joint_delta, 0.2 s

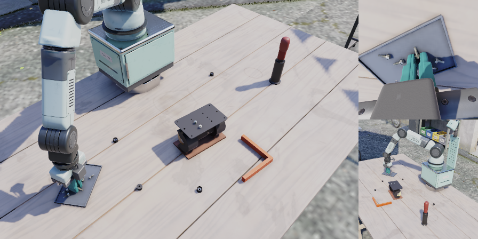R joints 54 64 -2 86 -4 30 -73, 290 -479 18, -6 -3 -100, 37 -93 0, 8. Camera 879 -612 814, -51 49 -71, 70 71 -1

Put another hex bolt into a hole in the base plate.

R500497500501500501500492
